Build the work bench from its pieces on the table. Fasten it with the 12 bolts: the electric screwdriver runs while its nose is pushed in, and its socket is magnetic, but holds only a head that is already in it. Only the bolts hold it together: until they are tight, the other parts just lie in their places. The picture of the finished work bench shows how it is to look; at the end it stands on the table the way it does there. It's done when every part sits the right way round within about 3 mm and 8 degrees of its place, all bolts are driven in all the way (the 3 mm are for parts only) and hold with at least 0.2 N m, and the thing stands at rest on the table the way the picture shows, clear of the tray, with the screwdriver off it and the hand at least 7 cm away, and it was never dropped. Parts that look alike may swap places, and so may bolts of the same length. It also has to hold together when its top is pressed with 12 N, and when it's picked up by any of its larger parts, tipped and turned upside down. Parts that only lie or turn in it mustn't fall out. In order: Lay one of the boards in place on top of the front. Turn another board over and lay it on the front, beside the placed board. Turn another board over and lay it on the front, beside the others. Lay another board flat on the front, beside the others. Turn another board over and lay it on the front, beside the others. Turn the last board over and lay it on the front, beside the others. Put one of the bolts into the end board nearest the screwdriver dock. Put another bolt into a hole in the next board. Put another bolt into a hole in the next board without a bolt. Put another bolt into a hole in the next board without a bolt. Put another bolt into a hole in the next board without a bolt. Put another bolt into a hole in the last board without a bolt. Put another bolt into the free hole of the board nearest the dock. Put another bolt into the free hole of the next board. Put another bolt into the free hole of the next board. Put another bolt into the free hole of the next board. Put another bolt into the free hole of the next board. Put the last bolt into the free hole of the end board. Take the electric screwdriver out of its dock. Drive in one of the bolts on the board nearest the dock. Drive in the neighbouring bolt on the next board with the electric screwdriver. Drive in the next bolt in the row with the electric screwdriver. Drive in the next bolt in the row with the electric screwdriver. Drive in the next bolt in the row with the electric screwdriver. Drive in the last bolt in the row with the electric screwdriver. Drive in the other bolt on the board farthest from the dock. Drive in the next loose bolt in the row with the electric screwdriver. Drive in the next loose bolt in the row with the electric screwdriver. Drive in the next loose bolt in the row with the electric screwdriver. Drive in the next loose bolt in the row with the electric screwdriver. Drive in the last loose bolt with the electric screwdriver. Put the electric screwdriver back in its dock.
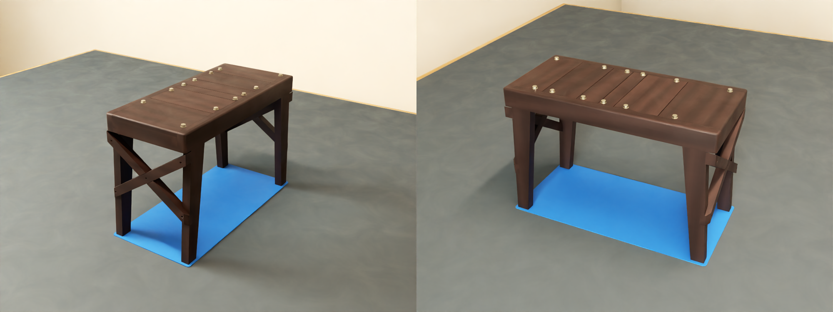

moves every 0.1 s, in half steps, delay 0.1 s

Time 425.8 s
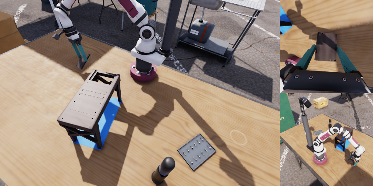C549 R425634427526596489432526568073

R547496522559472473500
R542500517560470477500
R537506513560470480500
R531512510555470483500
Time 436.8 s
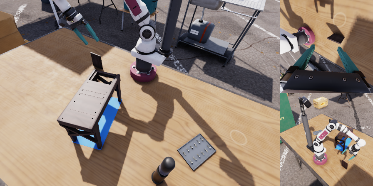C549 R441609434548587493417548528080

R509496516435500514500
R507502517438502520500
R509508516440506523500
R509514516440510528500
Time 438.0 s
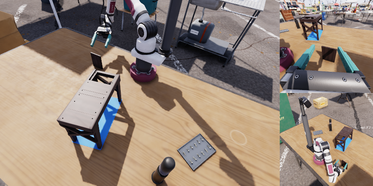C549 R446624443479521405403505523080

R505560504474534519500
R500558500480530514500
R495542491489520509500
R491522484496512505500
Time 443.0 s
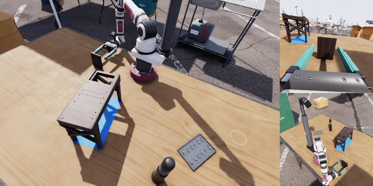C549 R444637440455501411411499545080

R495500487499498498500
R491500484
R491500484500498500500
R493500488
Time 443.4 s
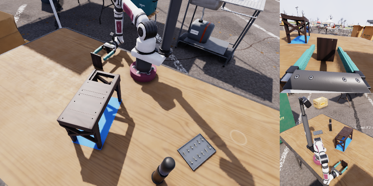C549 R443637437456501410410500544080

R494502490
R495502491
R496500493
hold
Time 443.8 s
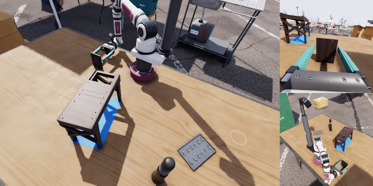C549 R442637435456501410410500544080

R499500498
R499500498500500500492
hold
hold
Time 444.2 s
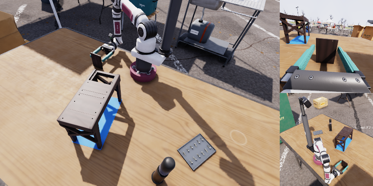C549 R441637434456501410410500544080

R501500502500500500492
hold
R500500500
hold
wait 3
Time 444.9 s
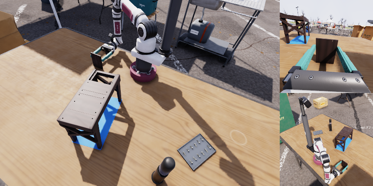C549 R441637435456501410410500544074

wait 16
R500498500
R500494500
R499488498502496503500
R499480494510488513500
R498476485518482520500
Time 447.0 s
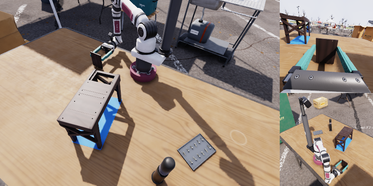C549 R441635434459502409409497541074

R497478479525474527500
R497482474530466536500
R495482471530462540500
R497480467531460542500
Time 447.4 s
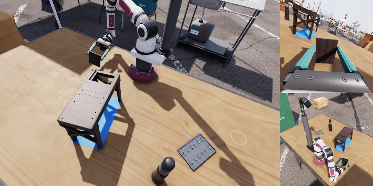C549 R441630428481516403407465513074

R499480466529458543500
R499478466525456543500
R499478466523454544500
R502478467522454543500
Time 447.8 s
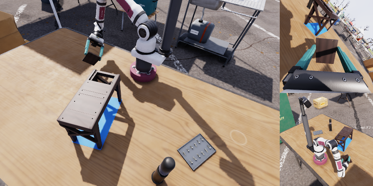C549 R440626422502532405423440478074

R503478466518456540500
R503480466516456539500
R503480466514454540500
R504478463512450541500
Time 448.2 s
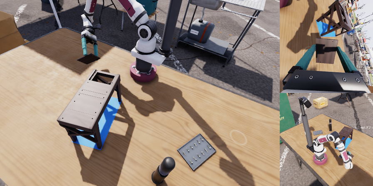C549 R441621413523552417463426444074

R506476462510448542500
R506476462509448541500
R507480464508448542500
R507480464505448541500
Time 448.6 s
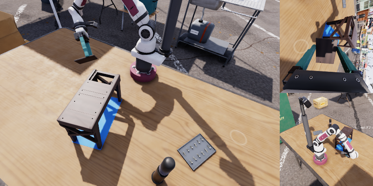C549 R442617406533566432507427432074

R509478463505446536500
R510478465505446536500
R512478465502446536500
R512478465500446532500
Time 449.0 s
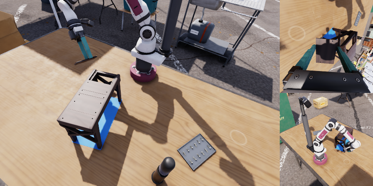C549 R444612398536579451554439443074

R513480467499446531500
R515480466500444532500
R514480464500442532500
R515480462499440531500
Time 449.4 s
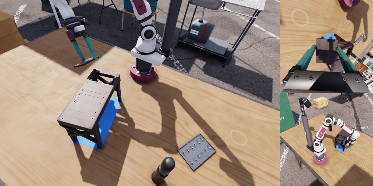C549 R447607390532589469589460478074

R518482462498440529500
R520484463499440526500
R520484466498442524500
R519484468497444523500
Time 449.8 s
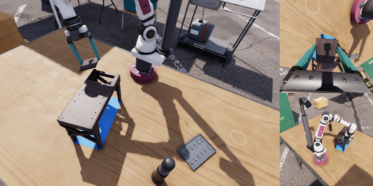C549 R451603381524595482595480522074

R521486467497442523500
R523486468500438523500
R525488467499436522500
R525492467499436519500
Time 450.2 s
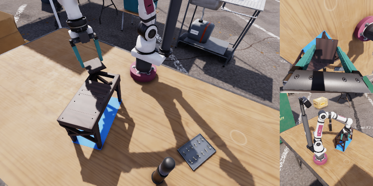C549 R455600375514599490580495559074

R525496467501436518500
R526500469501438518500
R523506475501444513500
R518512483503452510500
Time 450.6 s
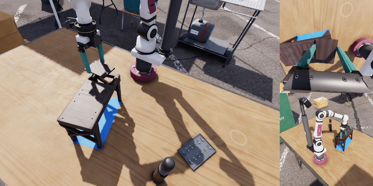C549 R461600367502600496539503592074

R512518489503468505500
R508520493501482502500
R503516498
R500510500
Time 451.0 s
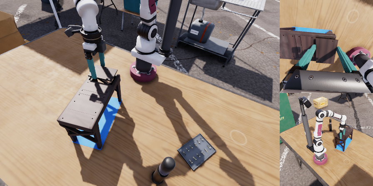C549 R463604366500600498523502597074

hold
hold
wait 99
R500502500499500503500
R499506498501500506500
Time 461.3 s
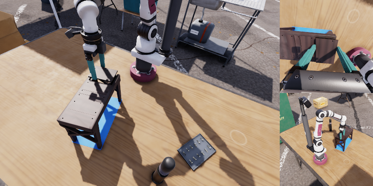C549 R463605366500600498523502597074

R499510498501500506500
R499512498
R501510497
R503506498
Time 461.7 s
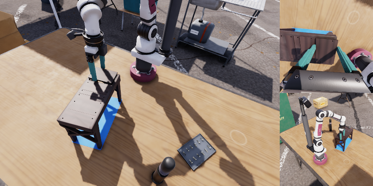C549 R463607365497600498523502597074

hold
R502502499
R502502499498500497500
R502502499
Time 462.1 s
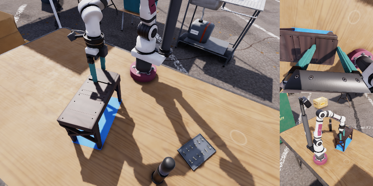C549 R463608365497600498523502597074

R502502499498502497500
R502504499497502495500
R501502497
R500500496
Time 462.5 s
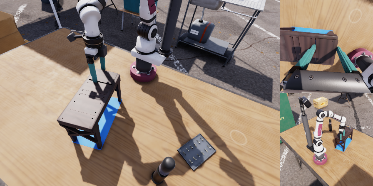C549 R463608365500600497523503597074

R500500496497500499500
R499502498
R500502500
R500500500498500501500
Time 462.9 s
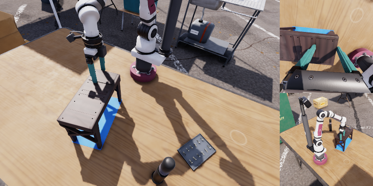C549 R463608364500600495523505597074

hold
hold
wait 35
R500500500500500500514
hold
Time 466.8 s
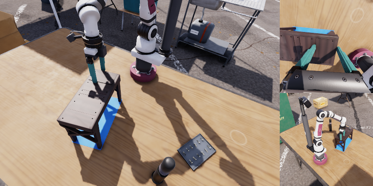C549 R463608364500600495523505597074

hold
hold
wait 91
R500494500
R500488500500502500492
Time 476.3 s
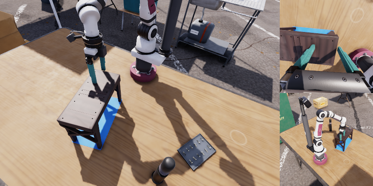C549 R463608364500600495523505597080

R504474495498508501500
R507460489495518503500
R511452475492534502492
R518450462489550502500
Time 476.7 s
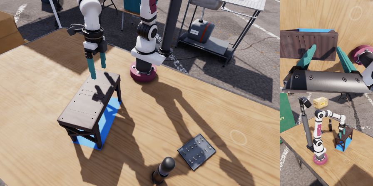C549 R465600362497600491537509592064

R525460451490560499492
R529476446493564495500
R531488445495564491492
R534496446496562489500
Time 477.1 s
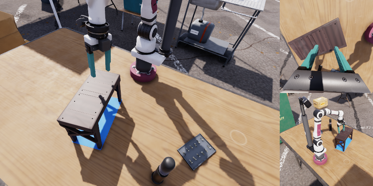C549 R471594351494599488576512564048

R538504446498562489492
R543512443500566488500
R550518442503566489492
R554524446505566488500
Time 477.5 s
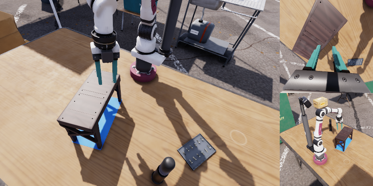C549 R478595340496599490596506527034

R555526450504562491500
R550528455505556493500
R537524465503544494500
R526516476502530496500
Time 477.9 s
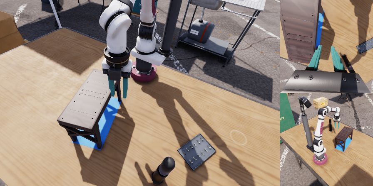C549 R490601329499600497598500479032

R516508488501516497503
R505504497499506498500
R500502500497500499497
hold
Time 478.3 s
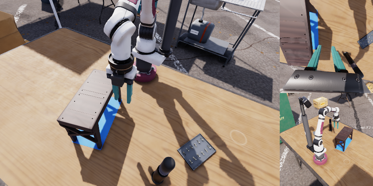C549 R492602327500600497596500472035

R499500498500500500500
hold
R500500500
hold
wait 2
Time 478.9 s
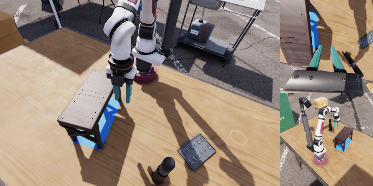C549 R492602327500600497596500472030

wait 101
R504500495500498500530
R513502486498494501500
R528508472497488499500
R548518454496482500500
R561526442496476500500
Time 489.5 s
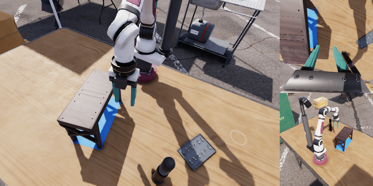C549 R495603324500600496597499477053

R570534441497474499500
R577540442496474498500
R582542446495474499500
R582544451495474499500
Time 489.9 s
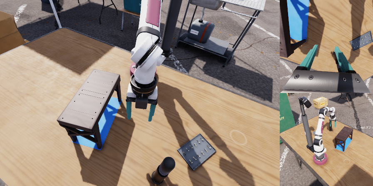C549 R510610311500600495600500495060

R583548452496476498500
R587548455495476499500
R587546459494476497500
R587544462494478497500
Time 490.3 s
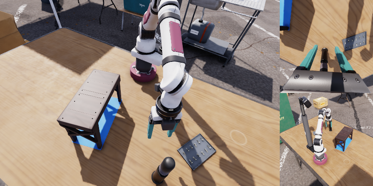C549 R531621300501600492599500516060

R589542465494478497500
R591542469494478497500
R591544473492478498500
R594546479491478496500
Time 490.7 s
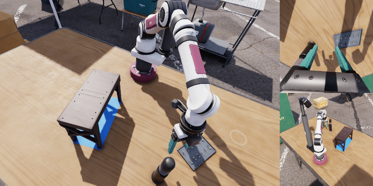C549 R547629293504599490595500530060

R596546482491478496500
R596544486491478496500
R594542490490480494500
R582538494490482494500
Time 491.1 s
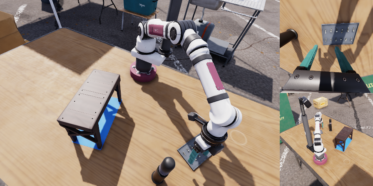C549 R570640289507599485588501547060

R561534497493486495500
R538530499495492496500
R520522498
R506512499499498498500
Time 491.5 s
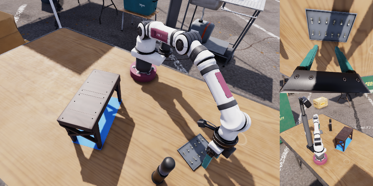C549 R581647289511598482584501554060

hold
R499502498
hold
hold
